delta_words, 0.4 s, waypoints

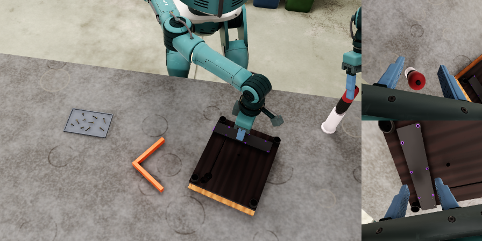R 197 965 587, -1 100 1, -42 0 -91, 48. L 518 836 635, 11 85 -51, -94 -7 -33, 62. Base. Camera 1830, 0 84 54, 100 0 0

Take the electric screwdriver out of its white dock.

R right 1 tipaway 0 L right 6 down 25 away 70 tipnear 20 cw 21 tipright 4 B500500500
